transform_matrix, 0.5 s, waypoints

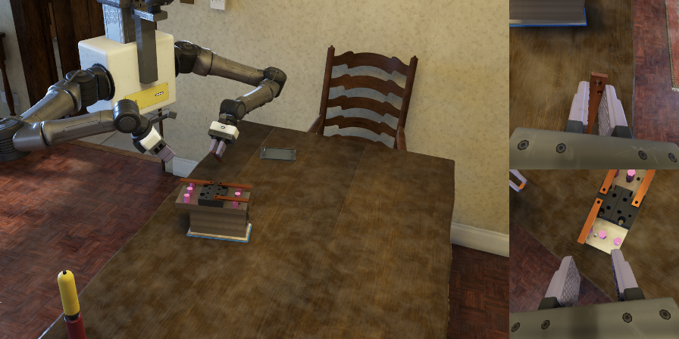R 462 -241 291, 24 56 -79, 91 -41 -2, 41. L 391 51 148, 19 -72 -67, -96 -29 4, 15. Base. Camera 1516 -1132 1046, -54 67 -51, 77 64 4
right matrix: 0.333 0.913 0.236 0.462 0.718 -0.408 0.564 -0.241 0.611 -0.018 -0.791 0.291; gripper: 0.041
left matrix: 0.219 -0.957 0.190 0.391 -0.635 -0.288 -0.717 0.051 0.741 0.036 -0.671 0.148; gripper: 0.015
base: 0.000 0.000 0.000

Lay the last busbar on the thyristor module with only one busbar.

right matrix: 0.074 0.997 -0.007 0.471 0.639 -0.042 0.768 -0.118 0.765 -0.061 -0.641 0.308
left matrix: 0.093 -0.963 0.253 0.420 -0.148 -0.265 -0.953 0.046 0.985 0.051 -0.167 0.206; gripper: 0.006
